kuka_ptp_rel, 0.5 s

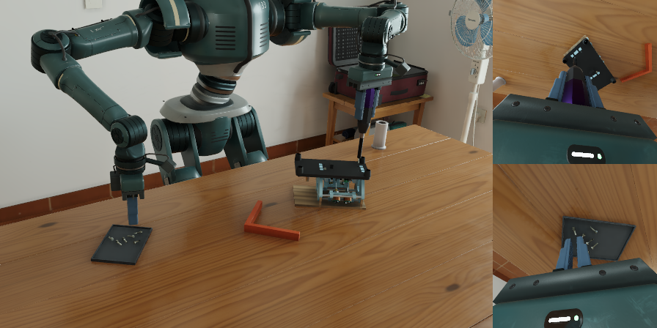R joints 62 81 -87 99 -99 66 -51, 376 -460 46, 0 0 -100, 94 -34 0, 10. L joints 95 32 -91 91 -85 92 59, 493 129 239, 0 0 -100, 0 -100 0, 32. Torso joints 394. Base. Camera 1435 -905 688, -74 53 -40, 57 82 4

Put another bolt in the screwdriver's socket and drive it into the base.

R: PTP_REL {A1 0.00, A2 -0.04, A3 0.00, A4 -0.05, A5 0.01, A6 0.01, A7 -0.01}
R: GRIP(9.8)
L: PTP_REL {A1 -1.23, A2 -0.01, A3 -0.58, A4 0.05, A5 -1.05, A6 -1.20, A7 -0.01}
L: GRIP(0.2)
